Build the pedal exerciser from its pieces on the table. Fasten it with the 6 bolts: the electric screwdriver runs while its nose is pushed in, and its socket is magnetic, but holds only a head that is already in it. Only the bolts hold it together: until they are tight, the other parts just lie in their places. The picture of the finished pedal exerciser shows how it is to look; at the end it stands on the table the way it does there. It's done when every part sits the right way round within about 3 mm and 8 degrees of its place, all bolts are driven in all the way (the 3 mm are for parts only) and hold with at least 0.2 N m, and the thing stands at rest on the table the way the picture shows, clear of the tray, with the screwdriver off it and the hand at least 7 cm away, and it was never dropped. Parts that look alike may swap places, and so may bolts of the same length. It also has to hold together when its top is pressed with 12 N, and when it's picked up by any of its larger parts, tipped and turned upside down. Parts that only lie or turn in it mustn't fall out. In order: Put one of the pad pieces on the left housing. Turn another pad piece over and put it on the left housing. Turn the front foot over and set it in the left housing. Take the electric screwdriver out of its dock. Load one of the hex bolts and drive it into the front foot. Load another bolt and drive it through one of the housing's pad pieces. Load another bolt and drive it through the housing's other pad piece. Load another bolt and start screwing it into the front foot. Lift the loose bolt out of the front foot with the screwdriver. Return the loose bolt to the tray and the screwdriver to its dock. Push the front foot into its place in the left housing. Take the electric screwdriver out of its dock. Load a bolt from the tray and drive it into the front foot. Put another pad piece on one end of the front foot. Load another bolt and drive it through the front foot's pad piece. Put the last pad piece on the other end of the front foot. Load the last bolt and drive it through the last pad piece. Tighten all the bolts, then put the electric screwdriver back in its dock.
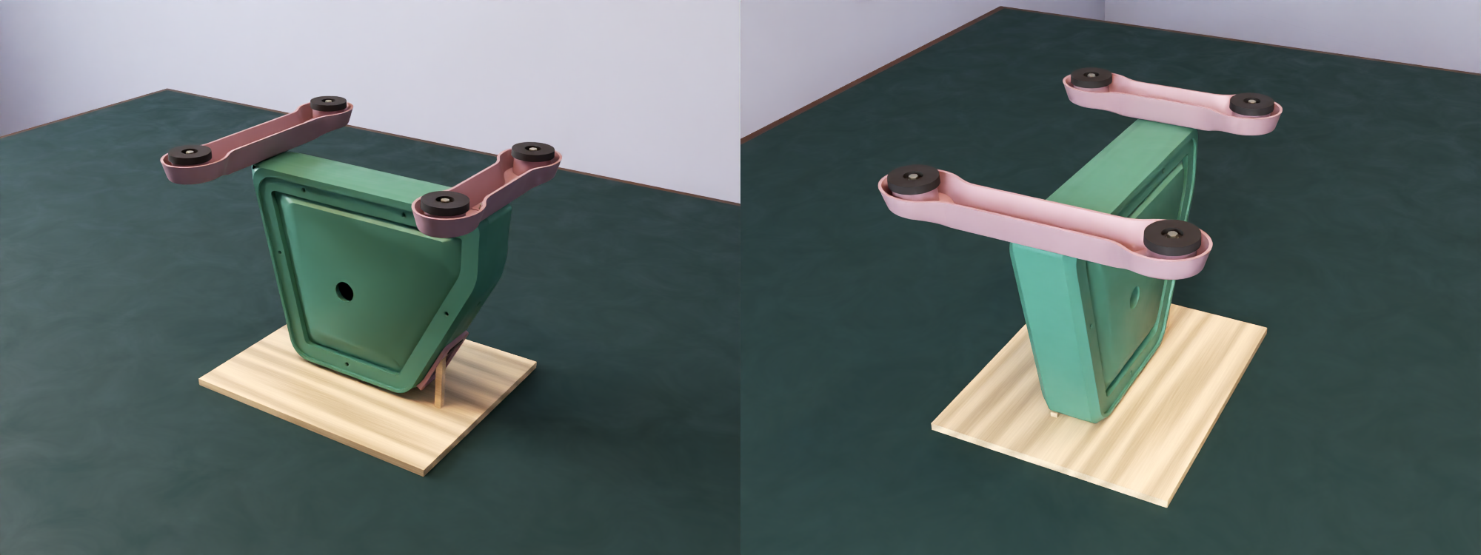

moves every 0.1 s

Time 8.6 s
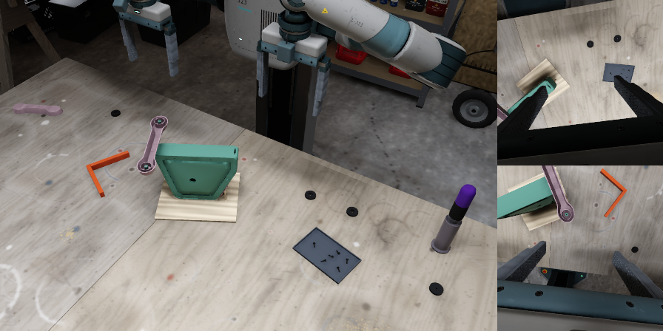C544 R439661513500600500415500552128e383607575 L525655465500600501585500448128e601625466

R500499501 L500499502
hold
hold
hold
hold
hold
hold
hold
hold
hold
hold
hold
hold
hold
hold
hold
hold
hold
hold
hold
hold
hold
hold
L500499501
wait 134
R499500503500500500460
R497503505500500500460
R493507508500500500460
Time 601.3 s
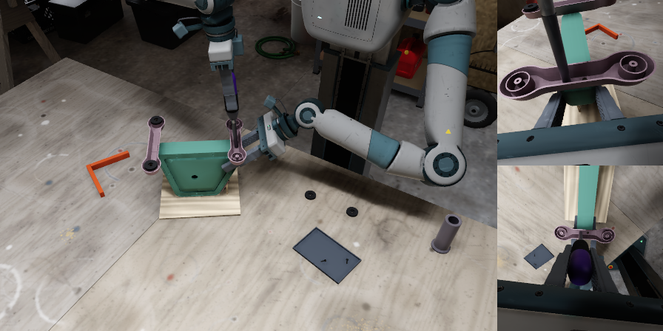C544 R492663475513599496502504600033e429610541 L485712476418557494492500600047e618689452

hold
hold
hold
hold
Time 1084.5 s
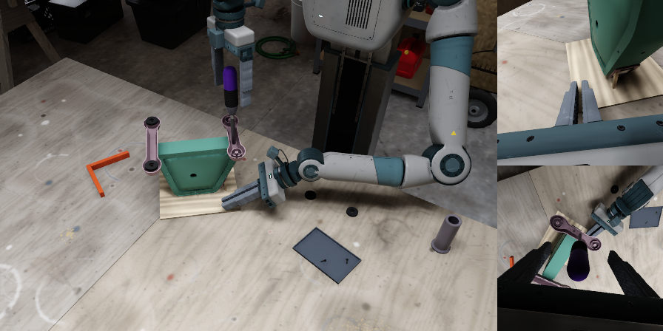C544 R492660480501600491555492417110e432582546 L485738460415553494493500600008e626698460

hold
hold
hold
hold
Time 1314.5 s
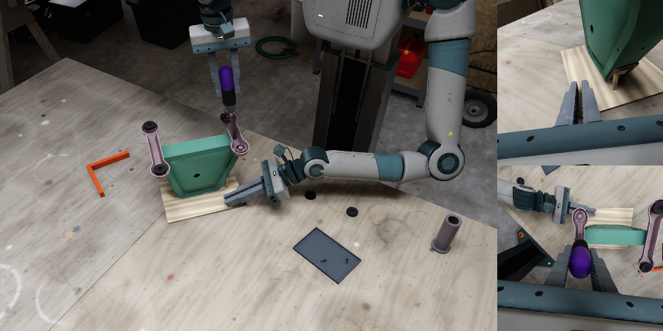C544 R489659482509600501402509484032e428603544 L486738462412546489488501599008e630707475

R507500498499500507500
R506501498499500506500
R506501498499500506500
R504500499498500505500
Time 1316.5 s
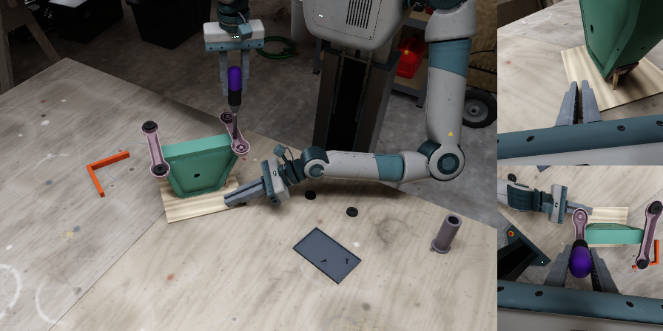C544 R493659482499600501401499484033e432600538 L486738462412546489488501599008e630707475

R498498500
hold
hold
hold
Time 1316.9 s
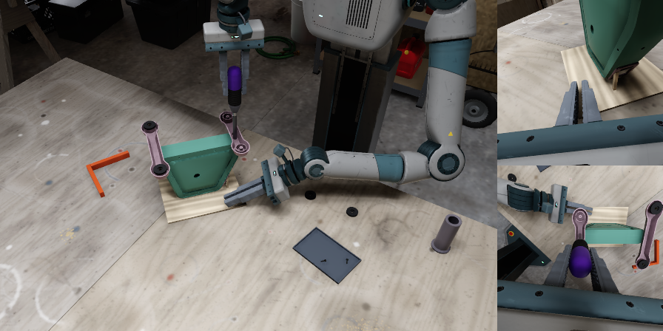C544 R493659482499600501401499484033e432600539 L486738462412546489488501599008e630707475

hold
hold
hold
hold
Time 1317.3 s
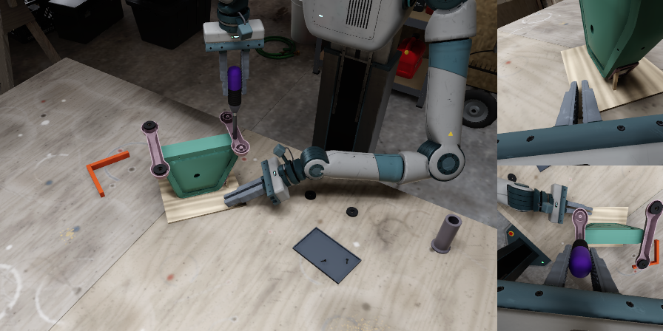C544 R493659482499600501401499484033e432600539 L486738462412546489488501599008e630707475

hold
hold
hold
hold
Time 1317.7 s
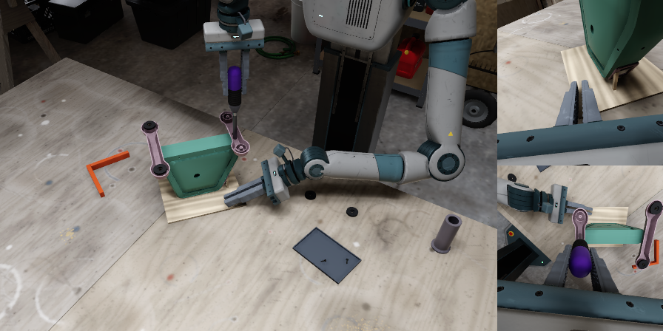C544 R493659482499600501401499484033e432600539 L486738462412546489488501599008e630707475

hold
hold
R498498500
hold
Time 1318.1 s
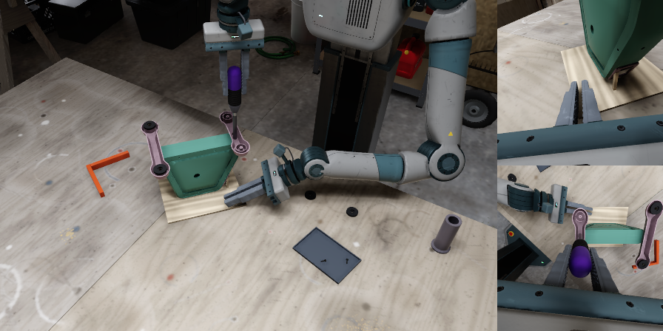C544 R493659482499600501401499484033e432600539 L486738462412546489488501599008e630707475

hold
hold
hold
hold
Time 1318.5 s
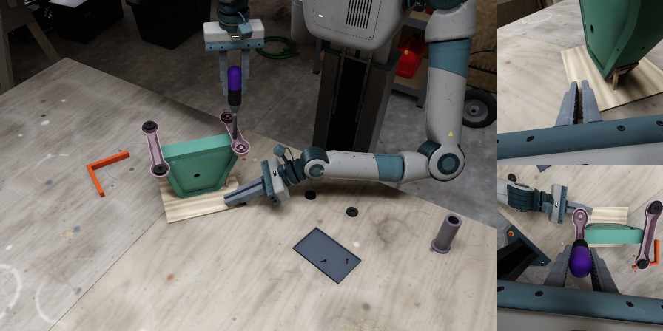C544 R493659482499600501401499484033e432600539 L486738462412546489488501599008e630707475

R498496499
Re499495502
hold
R498496500
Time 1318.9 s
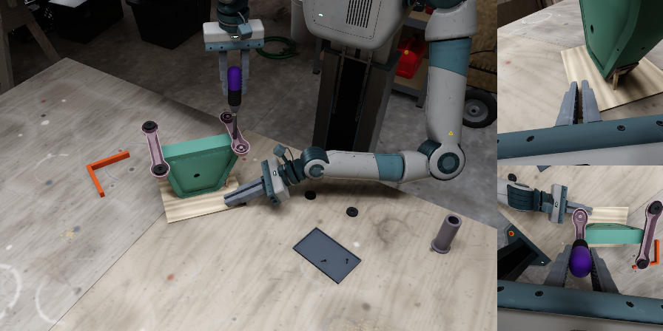C544 R493659482499600501401499484033e432599539 L486738462412546489488501599008e630707475

hold
hold
R498496500499500500500
hold
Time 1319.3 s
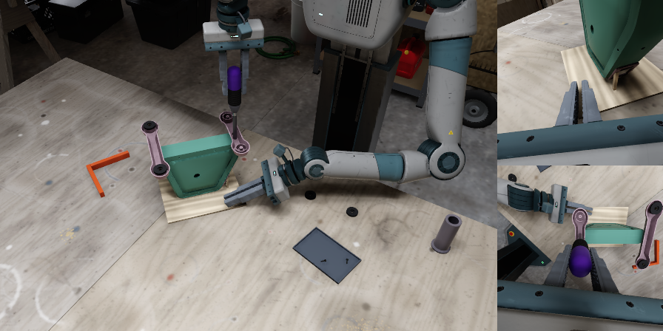C544 R493659482499600501401500484033e432599539 L486738462412546489488501599008e630706475

hold
hold
hold
hold
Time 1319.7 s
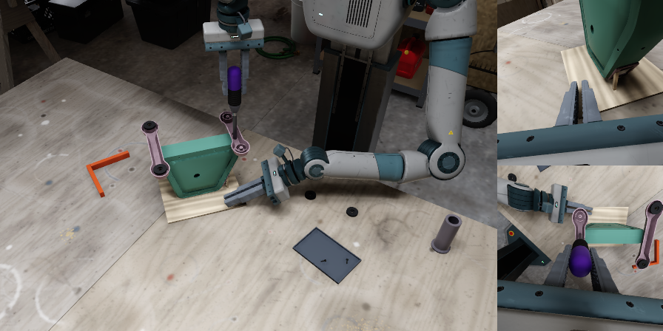C544 R493659482499600501401500484033e432599539 L486738462412546489488501599008e630707475

hold
hold
hold
hold
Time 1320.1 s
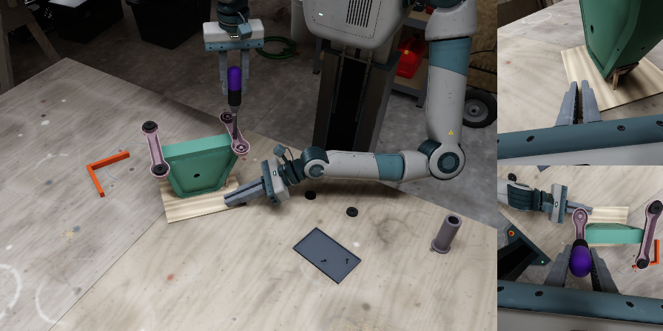C544 R493659482499600501401500484033e432599539 L486738462412546489488501599008e630707475

hold
R498497499
hold
R499496499
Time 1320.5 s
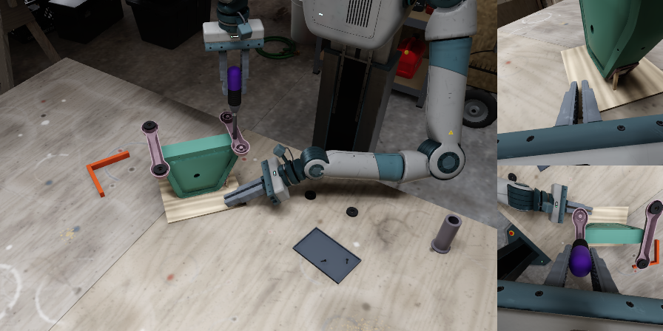C544 R493659482499600501401500484033e432599539 L486738462412546489488501599008e630706475

R499494500
hold
hold
hold
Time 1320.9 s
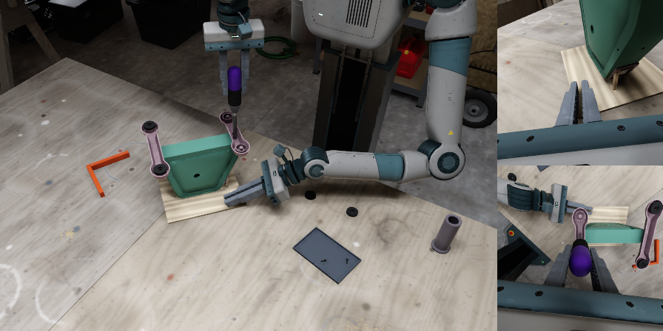C544 R493659482499600501401499484033e432599539 L486738462412546489488501599008e630707475

hold
hold
hold
hold
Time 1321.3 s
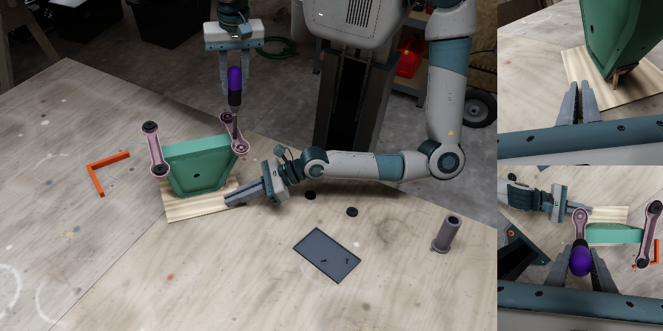C544 R493659482499600501401499484033e432599539 L486738462412546489488501599008e630707475

hold
hold
hold
hold
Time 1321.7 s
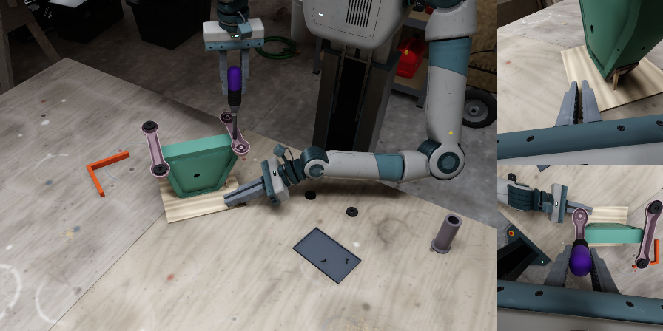C544 R493659482499600501401499484033e432599539 L486738462412546489488501599008e630707475

hold
hold
hold
hold
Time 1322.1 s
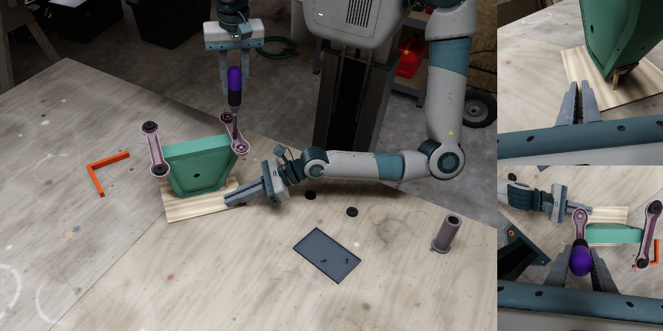C544 R493659482499600501401499484033e432599539 L486738462412546489488501599008e630707475

hold
hold
hold
R499498499
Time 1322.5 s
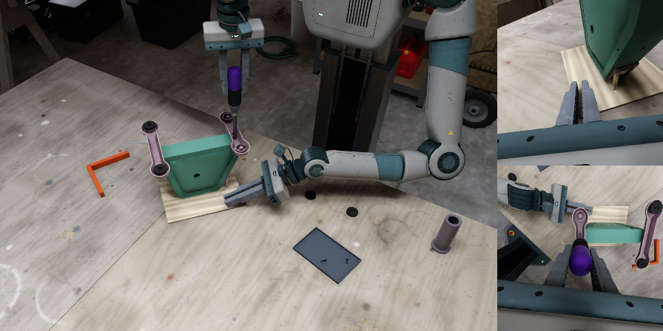C544 R493659482499600501401499484033e432599539 L486738462412546489488501599008e630707475

R499501499
R499502499
hold
hold
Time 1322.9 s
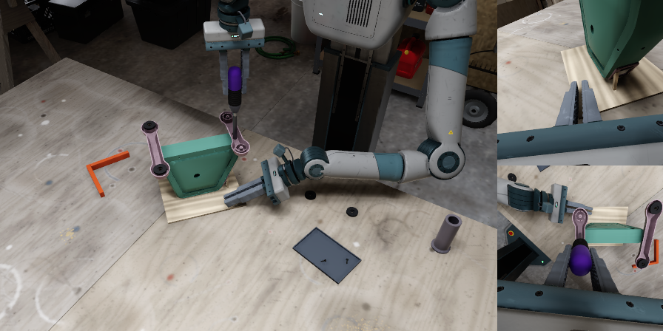C544 R493659482499600501401499484033e432599538 L486738462412546489488501599008e630706475

hold
hold
hold
hold
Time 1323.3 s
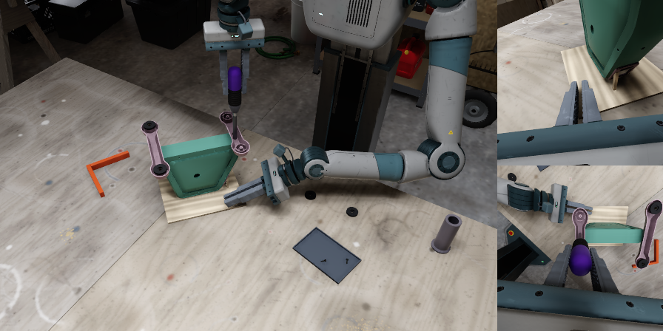C544 R493659482499600501401499484033e432599538 L486738462412546489488501599008e630706475

hold
hold
hold
hold
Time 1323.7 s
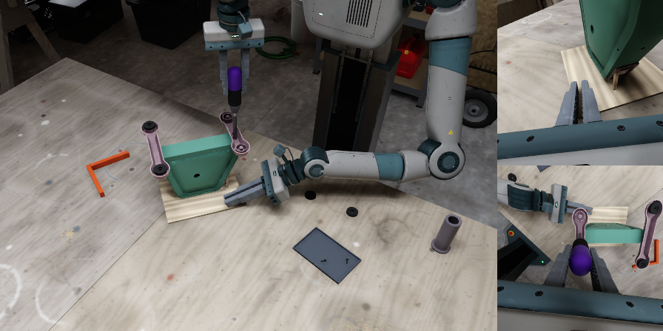C544 R493659482499600501401499484033e432599538 L486738462412546489488501599008e630706475

hold
hold
hold
R498502500
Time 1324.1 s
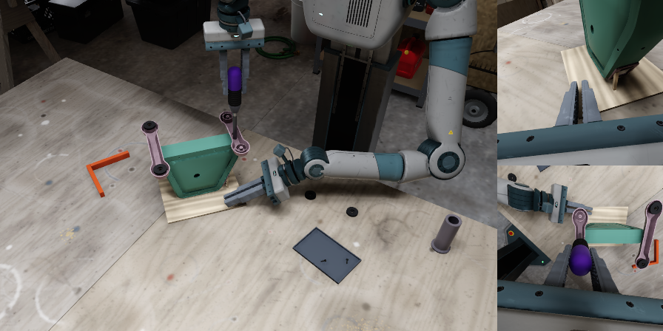C544 R493659482499600501401499484033e432599538 L486738462412546489488501599008e630707475

hold
hold
hold
hold
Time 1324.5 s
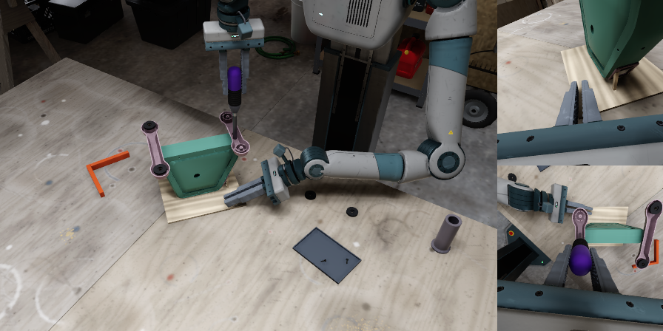C544 R493659482499600501401499484033e432599538 L486738462412546489488501599008e630706475

hold
hold
hold
hold
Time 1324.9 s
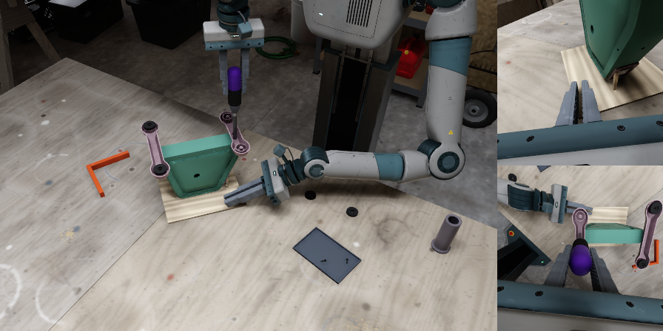C544 R493659482499600501401499484033e432599539 L486738462412546489488501599008e630706475

hold
hold
hold
hold
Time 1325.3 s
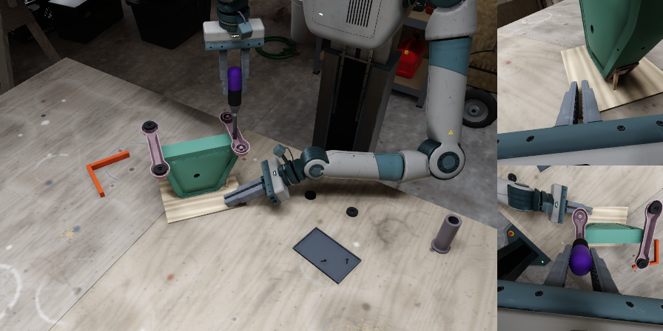C544 R493659482499600501401499484033e432599539 L486738462412546489488501599008e630706475

hold
hold
hold
hold
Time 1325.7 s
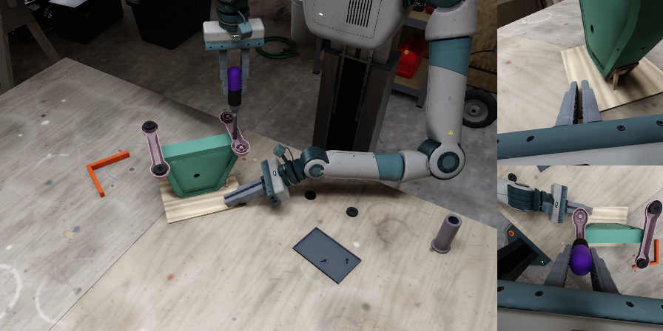C544 R493659482499600501401499484033e432599539 L486738462412546489488501599008e630706475

hold
hold
hold
hold
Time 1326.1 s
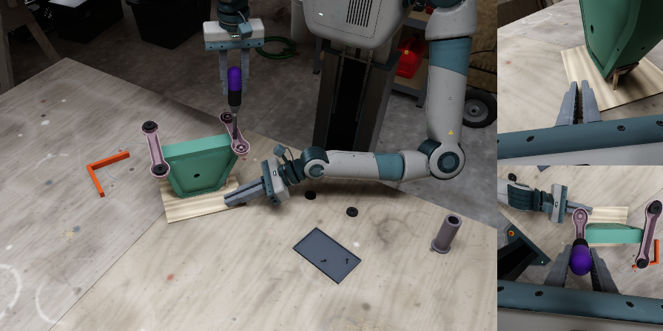C544 R493659482499600501401499484033e432599539 L486738462412546489488501599008e630706475

R499503500
hold
hold
hold
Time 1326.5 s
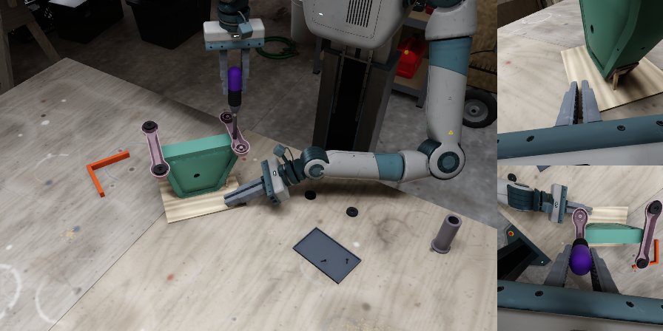C544 R493659482499600501401499484033e432599539 L486738462412546489488501599008e630706475

hold
hold
hold
R498502499
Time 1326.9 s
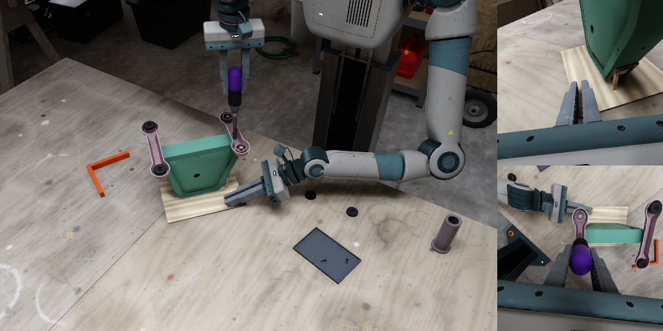C544 R493659482499600501401499484033e432599538 L486738462412546489488501599008e630706475

hold
hold
hold
hold
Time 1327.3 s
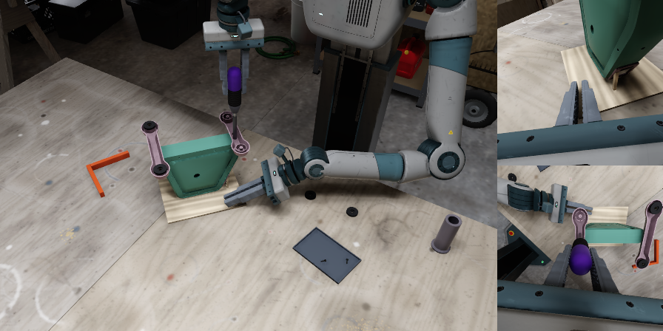C544 R493659482499600501401499484033e432599539 L486738462412546489488501599008e630706475

hold
hold
R498502499500500499500
R497503498503500497500
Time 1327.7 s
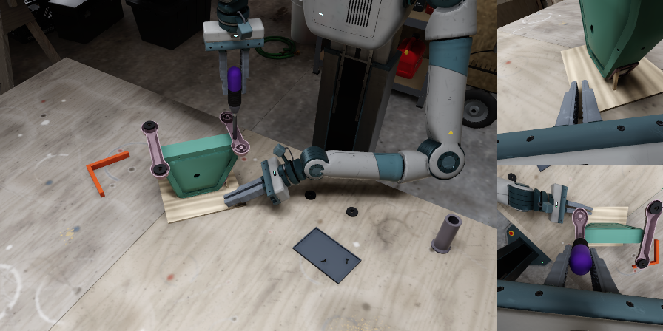C544 R493659482499600501401499484033e432599538 L486738462412546489488501599008e630706475

R496504496505500495500
R495505494
R496506494503500497500
R498509495
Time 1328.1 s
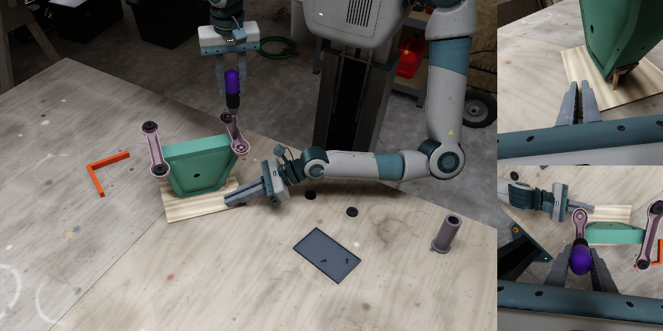C544 R492659480502600506401503483033e432600538 L486738462412546489488501599008e630706475

R499511497
R498513498
R498513499
hold
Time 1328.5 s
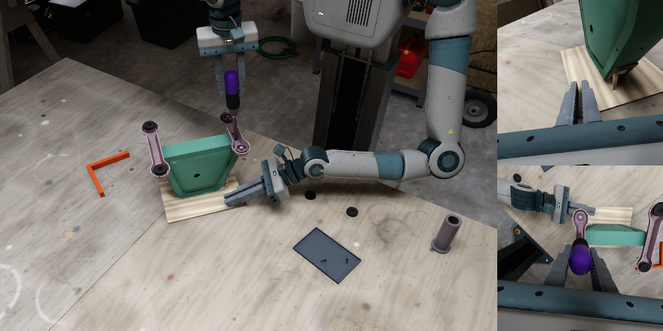C544 R492660480505600504402505483033e431602539 L486738463412546489488501599008e630706475

hold
hold
hold
hold
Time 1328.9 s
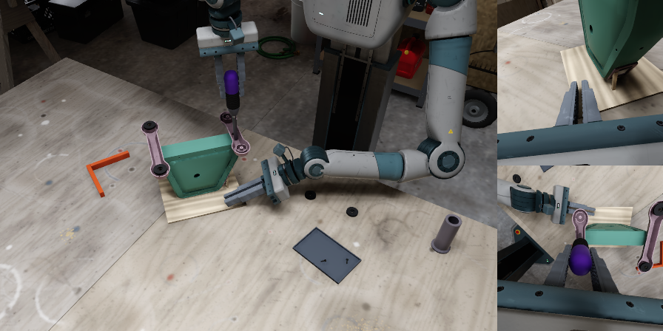C544 R492660480504600504401505484033e431602539 L486738463412546489488501599008e630706475

R499510499501500502500
R499506501500500503500
R500503503498500504500
R501501504497500505500
